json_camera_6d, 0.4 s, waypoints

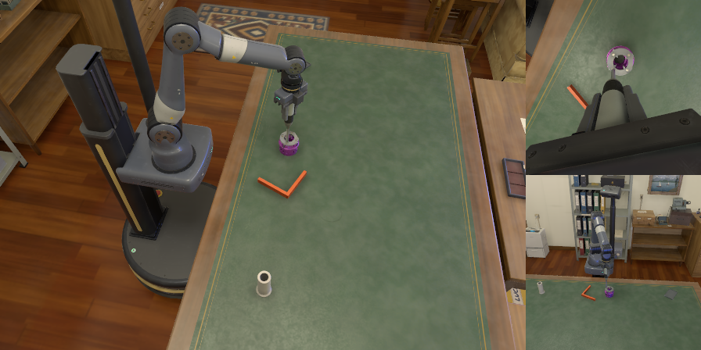R 92 -212 1384, 0 60 80, 74 -54 40, 32. Base. Camera 1205, 0 -59 -80
{"arm": {"position": [0.092, -0.212, 1.384], "rotation": [-0.671, -0.595, 0.442, 0.741, -0.539, 0.400], "gripper": 0.032}, "base": [0.000, 0.000, 0.000]}

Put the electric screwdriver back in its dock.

{"arm": {"position": [0.092, -0.216, 1.379], "rotation": [-0.671, -0.595, 0.442, 0.741, -0.539, 0.400], "gripper": 0.000}, "base": [0.000, 0.000, 0.000]}
